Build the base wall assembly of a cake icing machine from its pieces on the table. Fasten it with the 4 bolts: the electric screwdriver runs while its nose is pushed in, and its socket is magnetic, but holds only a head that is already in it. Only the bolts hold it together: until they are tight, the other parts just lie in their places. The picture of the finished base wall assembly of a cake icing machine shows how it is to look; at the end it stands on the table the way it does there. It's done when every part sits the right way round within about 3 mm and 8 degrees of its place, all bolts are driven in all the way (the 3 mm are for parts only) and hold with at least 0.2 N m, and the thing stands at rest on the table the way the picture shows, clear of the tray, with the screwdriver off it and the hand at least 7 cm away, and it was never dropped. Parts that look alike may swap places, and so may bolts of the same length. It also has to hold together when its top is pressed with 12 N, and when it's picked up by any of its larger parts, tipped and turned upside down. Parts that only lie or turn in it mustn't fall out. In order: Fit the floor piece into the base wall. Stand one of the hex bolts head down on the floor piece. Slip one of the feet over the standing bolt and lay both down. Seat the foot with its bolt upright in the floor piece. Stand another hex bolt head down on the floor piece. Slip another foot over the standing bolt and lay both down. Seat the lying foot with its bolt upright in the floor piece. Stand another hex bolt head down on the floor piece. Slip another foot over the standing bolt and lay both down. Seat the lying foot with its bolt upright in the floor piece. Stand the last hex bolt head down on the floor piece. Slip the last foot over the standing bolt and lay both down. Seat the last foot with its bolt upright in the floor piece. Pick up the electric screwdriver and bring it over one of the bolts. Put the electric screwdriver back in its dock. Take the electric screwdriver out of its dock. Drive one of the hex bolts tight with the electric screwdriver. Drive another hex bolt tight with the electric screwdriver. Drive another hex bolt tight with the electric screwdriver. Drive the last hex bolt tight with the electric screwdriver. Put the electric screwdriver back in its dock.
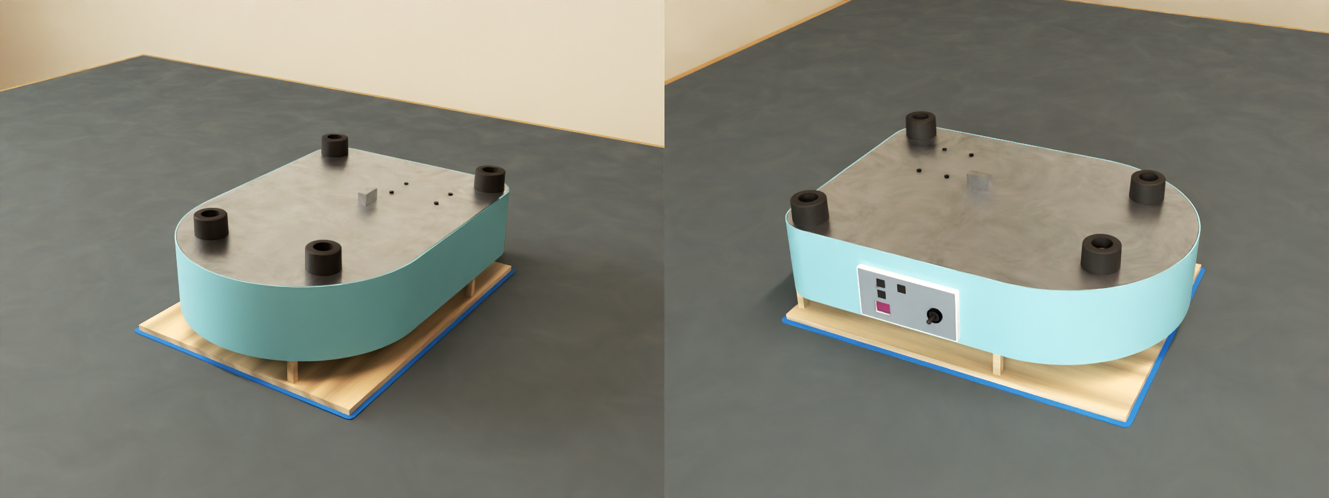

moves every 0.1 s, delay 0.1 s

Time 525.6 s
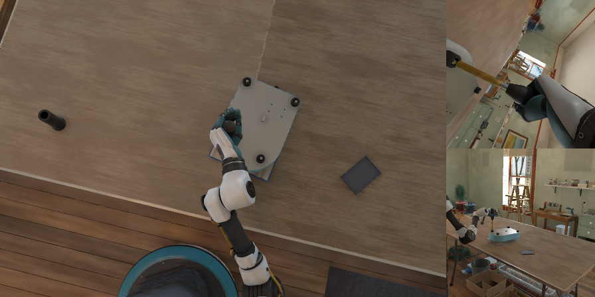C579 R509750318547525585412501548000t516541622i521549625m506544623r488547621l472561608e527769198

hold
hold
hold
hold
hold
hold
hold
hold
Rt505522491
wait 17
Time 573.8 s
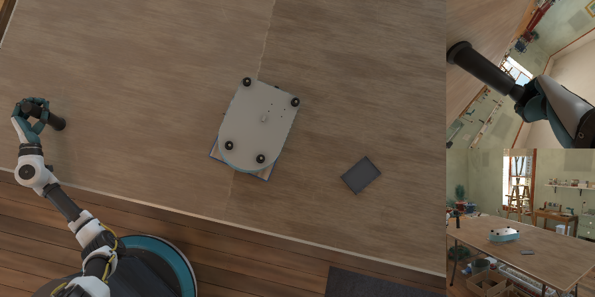C579 R364774336548502588412504548000t516539622i521554624m504547621r489546618l473559608e415778225

Rt499486501i500513501m500514502r498520502l499509501
Rt499469501i500530501m500525503r499531503l498523502
Rt500461501i499535501m500538504r500536504l500532499
Rt500474500i499527500r501525502l500525497
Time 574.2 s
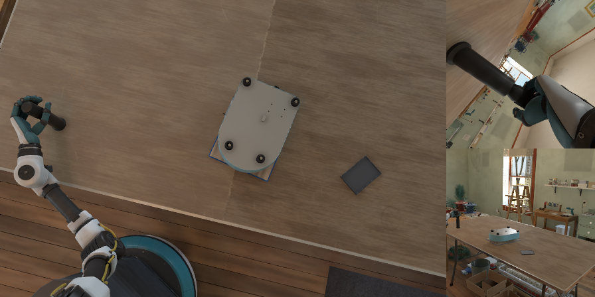C579 R364773336548502588412504548027t515524624i522569625m504562623r487565620l471571609e414778225

Ri500513500m500518501r501516500l502511497
Rt500498500m500510499r500511499l501503499
hold
Rl500501500
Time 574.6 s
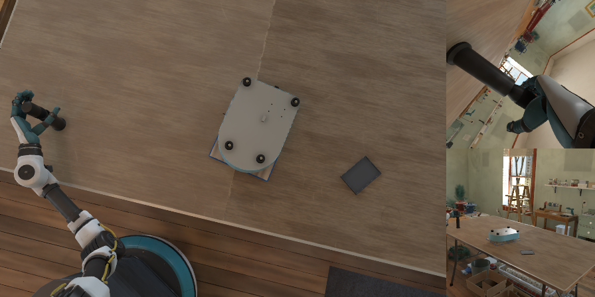C579 R364774336548503588412504548081t515498624i521596626m504593626r488593622l472595607e414778225

Rm500501500l500502499
hold
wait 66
R500498499499500501500
R501498500496500502500
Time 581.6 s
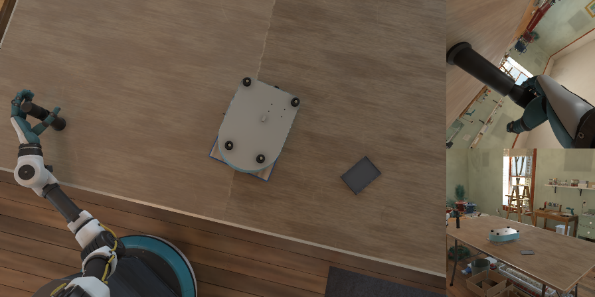C579 R364774336548503588412504548084t515497624i521596626m504596625r487597622l473596607e414778225

R500499501494500503500
R500500502492500504500
R500501503491500505500
R500500503491500505500
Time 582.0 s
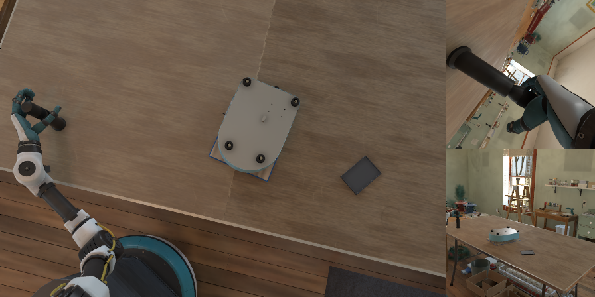C579 R364775337548511587412504548084t515497624i521596626m504596625r487597622l473596607e413778226

R500500503492501505500
R500500503493501504500
R502500504495500503500
R503500505497500501500
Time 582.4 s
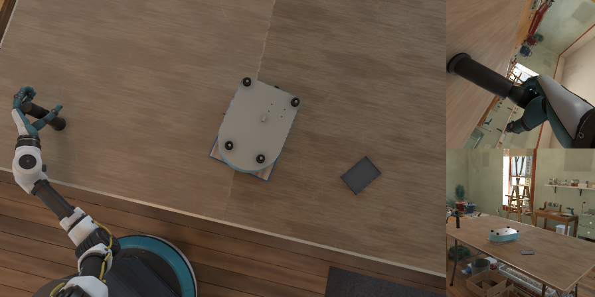C579 R364776339547525584412504548084t515497624i521596626m504596625r487597622l473596607e411777228

R503499504
hold
hold
Rt500502500i500499500m500498500r500498500l500497501
Rt500512500i500489500m500488500r500488500l500488503
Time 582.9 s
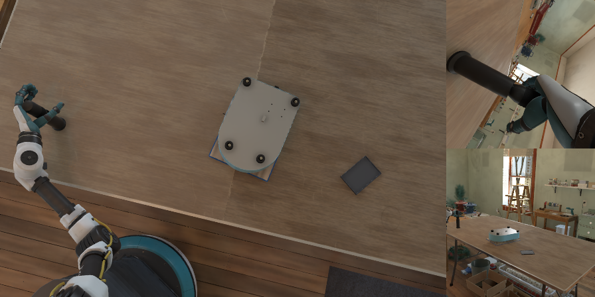C579 R365777341547527584412504548084t515497624i521596626m504596625r487597622l473596607e411776229

Rm500488500l500487502
Rt500511500i500490500m500488500r500489500l499489500
Rt500510500i500490500m500488500r500488500
Rt500510500i500489500m500488500r500488500l499493499
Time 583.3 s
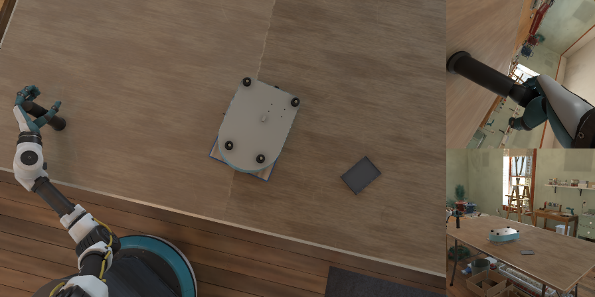C579 R365777341547527584412504548063t515508625i521586626m504585625r487586622l473582611e411776229

Rt500510500i500489500m500495500r500494500l500495500
Rt500503500i500494500m500495500r500495500
Rt500503500i500496500
Rt500501500m500499500
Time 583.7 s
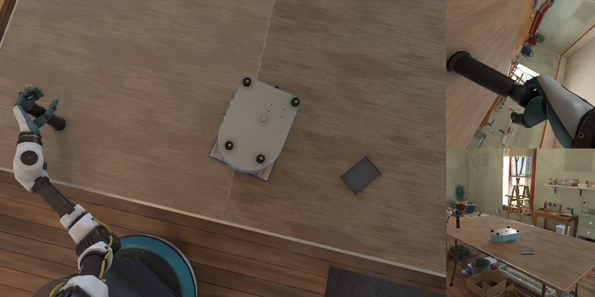C579 R365777341547527584412504548039t515519625i521573626m504574625r487574622l473574609e411776229

Rt500508499i500495499m500499500
Rt500502500i500500499
Rt500501500i500501500
hold
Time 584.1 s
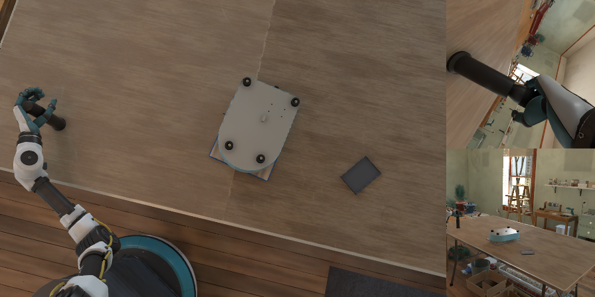C579 R365777341547527584412504548032t515523624i521569625m504572625r488572622l473574609e411776229

Rt500502500i500499500m500498500r500497500l500498500
Rt500505500i500495500m500495500r500495500l500495500
Ri500495500m500495500r500494500
Rt500505500i500495500m500495500r500494500l500495500
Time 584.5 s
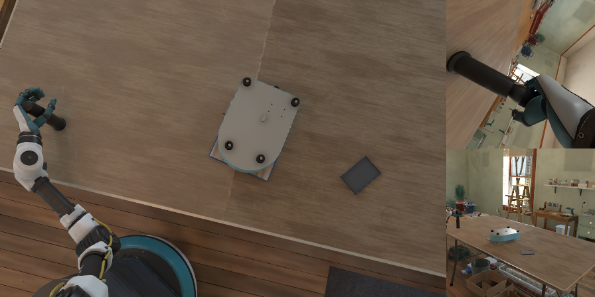C579 R365777341547527584412504548029t515525624i521569625m504569625r488569622l473572609e411776229

Rt500504500i500495500m500495500r500494500l500495500
Rt500504500i500495500m500495500r500494500l500495500
Rt500504500i500495500m500495500r500494500l500495500
Rt500502500i500495500m500495500r500494500l500495500
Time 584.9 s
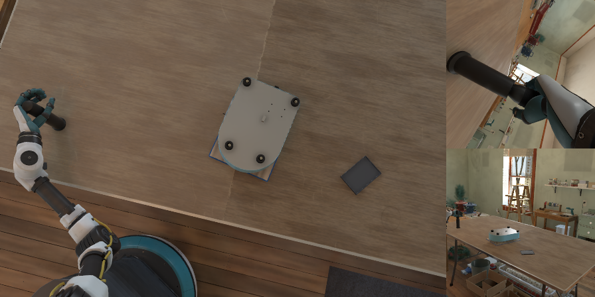C579 R365777341547527584412504548017t515530624i521563625m504563625r488562622l473565609e411776229

Rt500499500i500495500m500495500r500494500l500495500
Ri500495500m500495500r500494500l500495500
Ri500494500m500495500r500495500l500495500
Ri500494500m500495500l500495500
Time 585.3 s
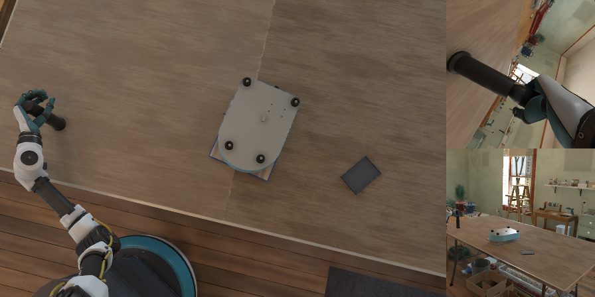C579 R365777341547527584412504548010t515530624i521556626m504556626r487554622l473558609e411776229

Rt500503499i500498499m500499499l500495500
Rt501513497i499495498m500497499l500497500
Rt502523492i499490495m500495497r500499500l500497500
Rt503530487i499486493m500492496r500497500l500497500
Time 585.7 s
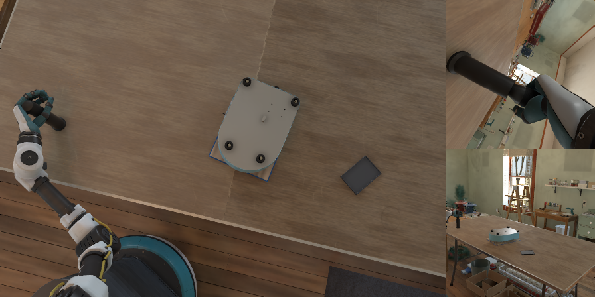C579 R365777341547527584412504548003t515534624i521551625m504553625r487551622l473553609e411776229

Rt503524489l500498499
Ri498487494r500497499l501498499
Rt503519491l501498499
Ri494488495l501499500
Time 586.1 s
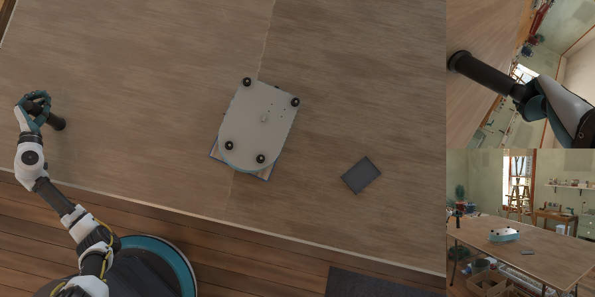C579 R365777341547527584412504548000t515544620i526547623m504548622r487548622l473551609e411776229

Ri494488494r500499500
Rl501499500
Rt504518493i495487493
Rt507518493m501496499l502499499
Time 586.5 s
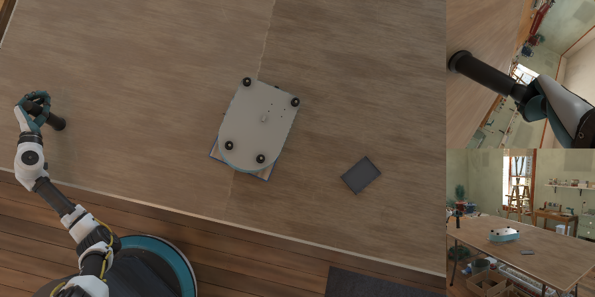C579 R365777341547527584412505548000t513545620i520549624m503548623r487547621l472551609e411777229

hold
R498495499t508519492l501500500
R498490499l500501500
R498483499i500484492m501495497
R499474499
